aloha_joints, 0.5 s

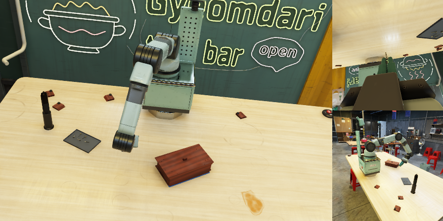R joints 10 66 -3 76 -7 85 -9, 397 -154 872, -75 0 -66, 0 -100 0, 6. Camera 1511 -35 1917, -79 2 -61, -4 99 9
[0.182, 1.156, -0.057, 1.331, -0.122, 1.486, -0.165, 0.07]

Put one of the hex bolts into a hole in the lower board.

[0.284, 1.315, -0.008, 1.102, 0.331, 1.846, 0.225, 0.00]
